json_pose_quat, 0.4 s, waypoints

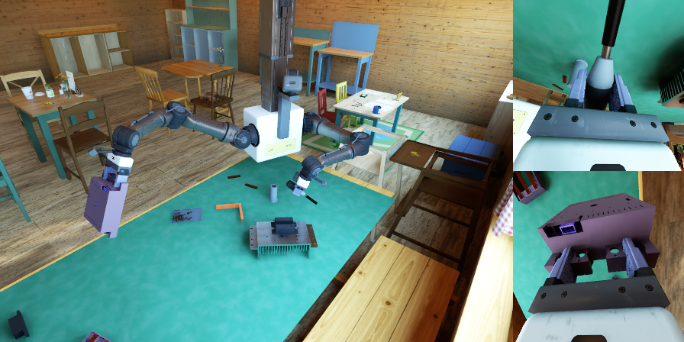R 274 -880 378, 17 -47 -87, -94 -34 0, 71. L 393 -90 141, -32 -16 -93, 68 -72 -11, 37. Base. Camera 1389 -874 1024, -74 41 -53, 48 88 0
{"right": {"position": [0.274, -0.880, 0.378], "rotation": [0.147, 0.792, -0.554, 0.210], "gripper": 0.071}, "left": {"position": [0.393, -0.090, 0.141], "rotation": [0.015, 0.910, 0.373, -0.180], "gripper": 0.037}, "base": [0.000, 0.000, 0.000]}

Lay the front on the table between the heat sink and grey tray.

{"right": {"position": [0.274, -0.880, 0.380], "rotation": [0.149, 0.792, -0.553, 0.212], "gripper": 0.061}, "left": {"position": [0.459, -0.065, 0.074], "rotation": [-0.039, 0.909, 0.413, 0.042], "gripper": 0.027}}
